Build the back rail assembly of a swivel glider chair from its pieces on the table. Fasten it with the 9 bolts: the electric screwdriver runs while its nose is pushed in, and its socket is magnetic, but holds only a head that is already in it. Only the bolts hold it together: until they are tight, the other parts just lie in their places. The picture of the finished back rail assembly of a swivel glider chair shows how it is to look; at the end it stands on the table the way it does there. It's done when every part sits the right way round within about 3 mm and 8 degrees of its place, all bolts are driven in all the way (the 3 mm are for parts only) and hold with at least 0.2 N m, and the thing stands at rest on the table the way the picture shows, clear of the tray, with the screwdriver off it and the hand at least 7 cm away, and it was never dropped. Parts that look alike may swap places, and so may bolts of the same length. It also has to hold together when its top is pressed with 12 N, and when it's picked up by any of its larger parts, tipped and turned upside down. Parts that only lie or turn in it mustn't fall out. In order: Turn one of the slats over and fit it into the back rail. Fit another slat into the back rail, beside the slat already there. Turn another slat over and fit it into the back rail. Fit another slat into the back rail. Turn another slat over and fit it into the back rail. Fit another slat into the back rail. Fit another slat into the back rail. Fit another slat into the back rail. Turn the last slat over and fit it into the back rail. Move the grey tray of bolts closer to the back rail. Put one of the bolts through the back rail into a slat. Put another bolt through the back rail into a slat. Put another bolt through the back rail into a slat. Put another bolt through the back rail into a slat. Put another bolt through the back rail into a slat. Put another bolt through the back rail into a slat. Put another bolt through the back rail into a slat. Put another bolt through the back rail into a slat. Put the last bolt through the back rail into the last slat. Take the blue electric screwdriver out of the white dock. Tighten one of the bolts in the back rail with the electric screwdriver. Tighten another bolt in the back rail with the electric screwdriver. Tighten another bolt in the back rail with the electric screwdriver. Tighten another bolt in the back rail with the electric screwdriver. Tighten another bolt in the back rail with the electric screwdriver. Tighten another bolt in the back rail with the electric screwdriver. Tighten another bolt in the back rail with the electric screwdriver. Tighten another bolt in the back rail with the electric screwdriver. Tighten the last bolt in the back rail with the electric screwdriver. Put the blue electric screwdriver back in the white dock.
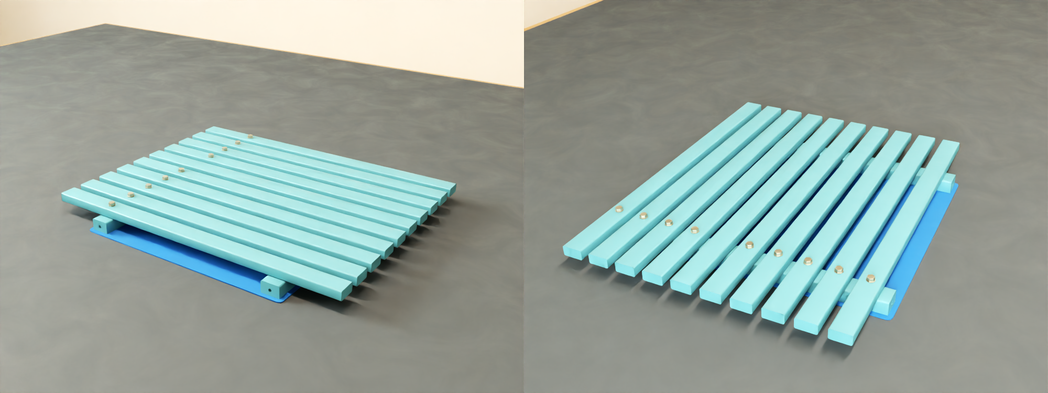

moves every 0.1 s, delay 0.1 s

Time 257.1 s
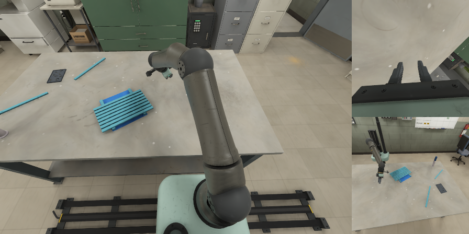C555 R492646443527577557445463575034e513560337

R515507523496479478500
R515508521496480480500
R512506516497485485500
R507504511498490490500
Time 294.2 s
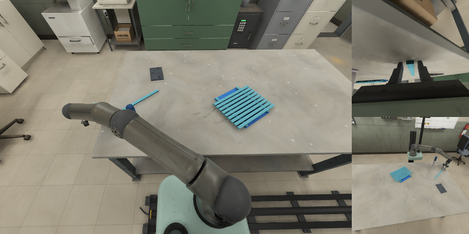C555 R414666377558566548436500577034e458598313

hold
hold
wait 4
R500497500
R500492500
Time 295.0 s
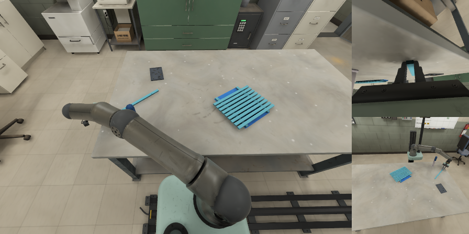C555 R414666377557567548436500577016e458598313

R503482501499500502500
R507473503499500505500
R512463505498501509500
R516458506496502513500
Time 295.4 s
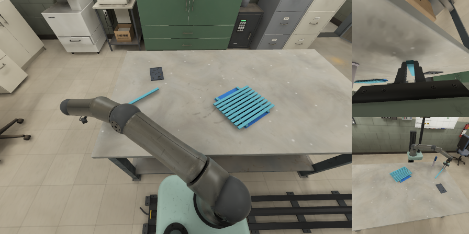C555 R416658378555569547436498577016e461589315

R520456508495502515500
R520457508495502516500
R521458508495503517500
R524458508495503517500e549457506
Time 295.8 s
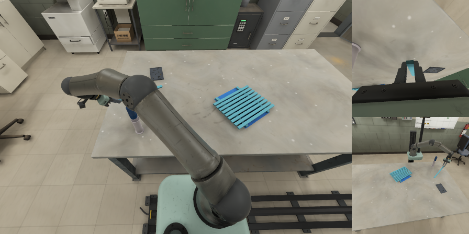C555 R424638381536584540440488579016e482559319

R526458508494503517500
R526457509493503518500
R526458509493503518500
R527460509492503519500
